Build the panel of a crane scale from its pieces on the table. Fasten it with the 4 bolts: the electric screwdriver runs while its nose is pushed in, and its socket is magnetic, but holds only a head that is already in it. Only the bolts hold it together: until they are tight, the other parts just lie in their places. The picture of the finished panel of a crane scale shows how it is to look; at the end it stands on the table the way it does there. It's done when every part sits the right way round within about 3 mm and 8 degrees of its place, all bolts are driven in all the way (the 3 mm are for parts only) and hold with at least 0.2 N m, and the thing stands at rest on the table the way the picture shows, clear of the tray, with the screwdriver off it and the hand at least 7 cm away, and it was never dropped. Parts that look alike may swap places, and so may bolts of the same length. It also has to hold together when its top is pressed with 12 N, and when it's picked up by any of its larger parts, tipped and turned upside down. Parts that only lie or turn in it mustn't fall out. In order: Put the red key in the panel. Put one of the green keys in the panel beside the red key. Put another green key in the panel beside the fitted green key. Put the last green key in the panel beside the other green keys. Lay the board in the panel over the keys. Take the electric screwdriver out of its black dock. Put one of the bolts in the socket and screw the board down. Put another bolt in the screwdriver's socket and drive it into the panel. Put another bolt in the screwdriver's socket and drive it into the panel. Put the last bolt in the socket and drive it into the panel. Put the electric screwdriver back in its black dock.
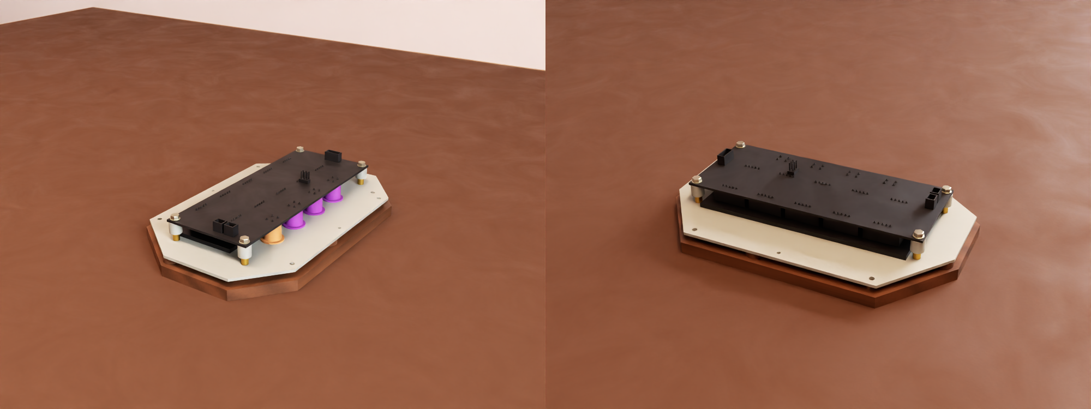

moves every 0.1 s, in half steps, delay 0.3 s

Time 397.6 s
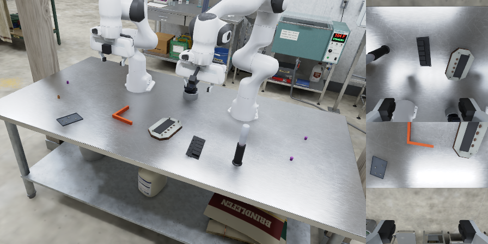C533 R433618544500600499593500464080e441547662 L527627512500600500407500536080e602547603

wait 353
R498500501500500500460 L500500500500500500460
R491508509500500500460 L513508499500500500460
R477518517500500500460 L530516498500500500460
R462528528500500500460 L549526498500500500467
R451536537500500500472 L563530498
R440544547500502500500 L578534498
R432552553 L590536499
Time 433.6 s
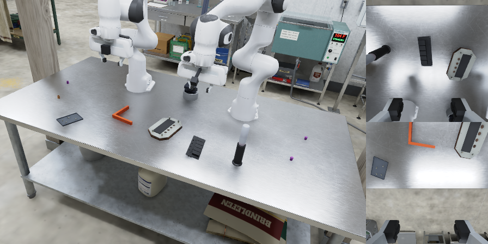C533 R430620546500600499593500464061e441547663 L530629512500600500407500536053e603547604

R429554556 L600536499
R427556557500502500500 L605534499
R424556556 L607532498
R424554556500504500500 L605532499
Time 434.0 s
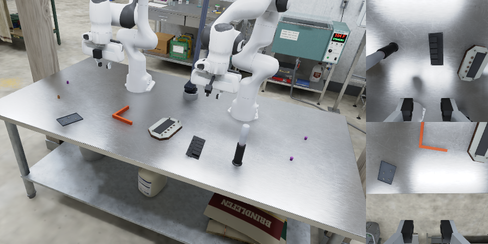C533 R418629555500600499593500464033e440547668 L546636512500600500407500536034e607546608

R423552554 L605530499
R424554554 L605526499
R423558554501502502500 L605522499
R422558555499504503500 L607520498
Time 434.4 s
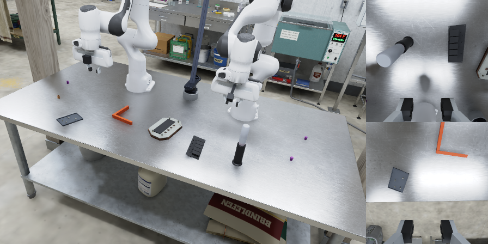C533 R402641567500600499593499462033e439547672 L569643511500600500407500536034e613547614

R422558555 L605522499
R423558557500504500500 L603526495
R425558558 L599532495
R426558560 L595540497
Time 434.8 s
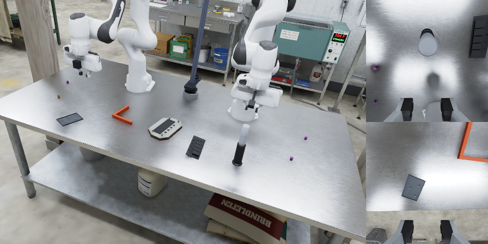C533 R386653578500600499592500461033e436547671 L591648511500600500407500536034e616547617

R426558560501502502500 L589550497
R425558558501504502500 L587562498
R427558557 L582572498
R426556555 L581578499
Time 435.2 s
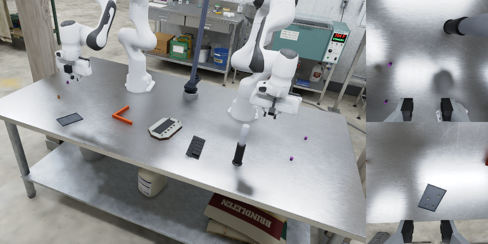C533 R367667592500600499591500460033e429548664 L615656510500600500407500536034e617547613

R426556555498504501500 L575582497
R426556555 L571582497
R429556556 L566582496
R431556555501502502500 L565580497
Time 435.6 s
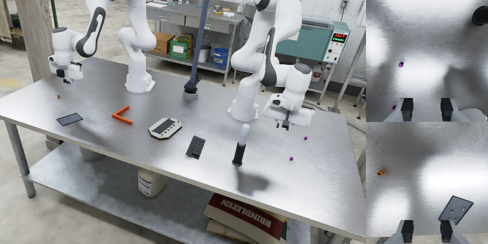C533 R352679604500600500591500458033e421551655 L632671510500600500407499536034e616548598

R441552549 L555574500
R450546536 L541564499
R463538521 L526552499
R477532512 L515542500
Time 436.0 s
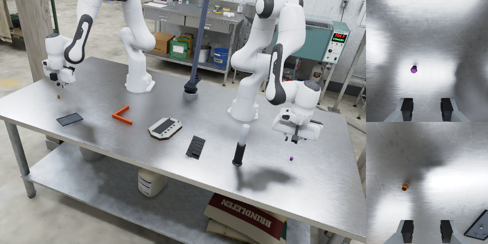C533 R338690615500600499590500457033e412556648 L645686510500600501407499536034e614551582

R491520504 L506526499
hold
hold
hold
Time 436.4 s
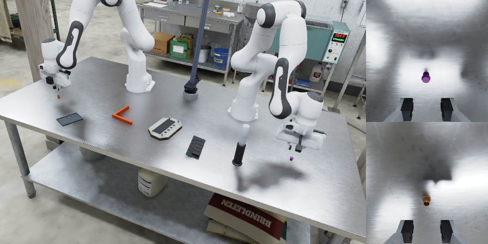C533 R330698621500600500590500457033e404562644 L651697510500600500407500536034e614557569

R500500500
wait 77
L500502500
R502512499 L500514500
R504528498 L500530500
R504540498 L498540501
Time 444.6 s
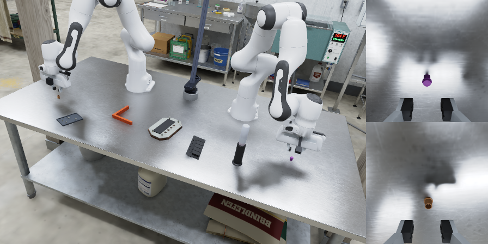C533 R330699621499600500590501456033e403562643 L652699510500600500407500536034e614558568

R501540497 L499540498
R502532499 L499532498
R502522499 L499522498
L500510500
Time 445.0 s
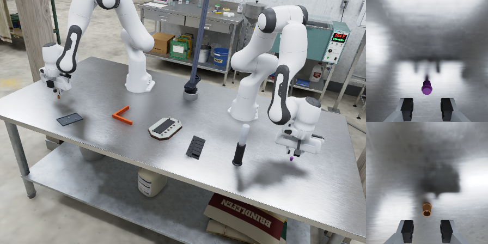C533 R330705621499600500590501456033e399566640 L651705510500600500407500536034e615562561

R500504500
hold
R500500500500500500466 L500500500500500500466
hold
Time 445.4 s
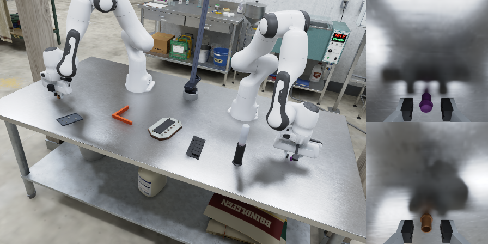C533 R330709621499600500590501456033e397568640 L651709509500600500407500536034e616564559

hold
hold
hold
hold
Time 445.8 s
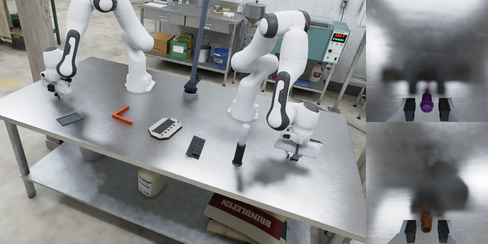C533 R330709621499600500590501456019e397568640 L651709509500600500407500536022e616564559

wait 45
R500496500
R500478500
R505460498
R526450489
R552452479
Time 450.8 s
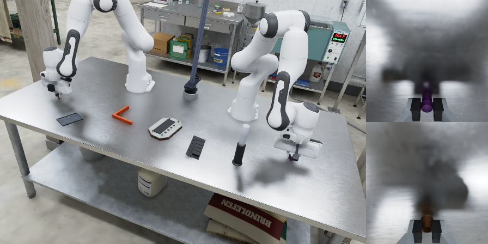C533 R330709621499600500590501456011e398568640 L651709509500600500407500536015e616564559

R578462463
R597476456
R605490455502502499500
R601494457
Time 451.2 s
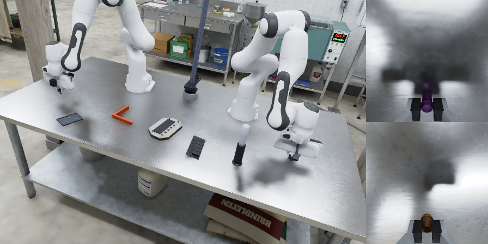C533 R340698616499600499590501456011e409559644 L651709509500600500407500536015e616564559

R602498454
R600498450499500498500
R601500452499502498500
R603500456
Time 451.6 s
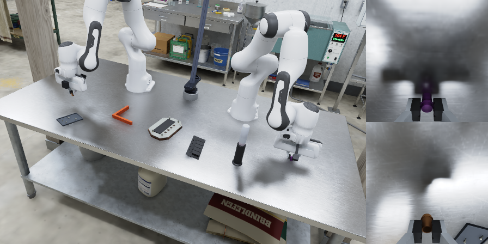C533 R362696606499600500589501455011e419555646 L651709509500600500407500536015e616564559

R603500456
R604500453499500498500
R602498454499502498500
R603498456
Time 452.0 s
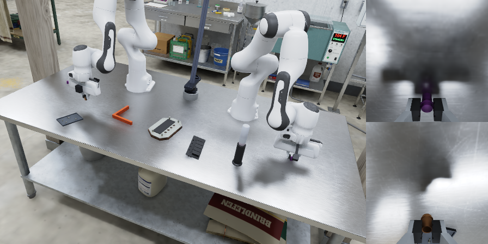C533 R381696598499600499588501453011e425553646 L651709509500600500407500536015e616564559

R604500453500500500500
R605502451500500500500
R605502451
R602500454499502498500
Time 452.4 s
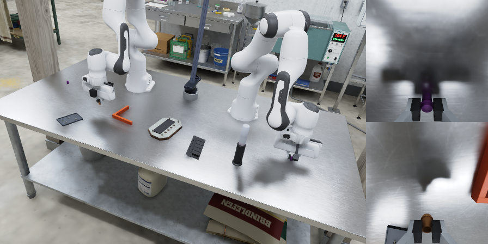C533 R403696588499600499588500452011e431552645 L651709509500600500407500536015e616564559

R600500455
R601500452
R601500452500500500500
R603502451
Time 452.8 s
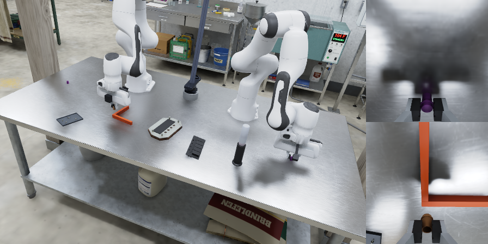C533 R426696578499600499587500451011e438553642 L651709509500600500407500536015e616564559

R603502451499502498500
R601502452e542516477
R600498455
R601498457
